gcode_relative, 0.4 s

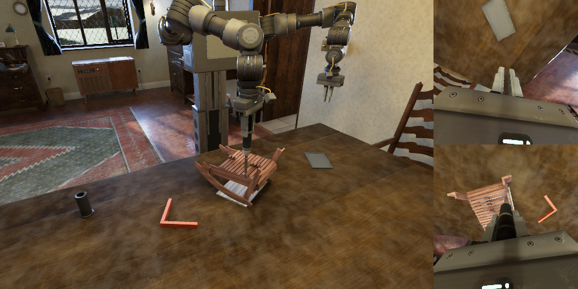R 640 -164 310, 1 1 -100, 50 -87 0, 30. L 431 402 282, 0 0 -100, -92 -40 0, 9. Base. Camera 1287 -552 657, -81 34 -47, 40 92 -2

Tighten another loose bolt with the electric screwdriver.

T1 G91 G1 X0.7 Y0.8 Z-2.0 A0.0 B0.0 C0.0 S0.0
T2 G91 G1 X-0.4 Y0.3 Z-0.4 A0.0 B0.0 C0.0 S9.3
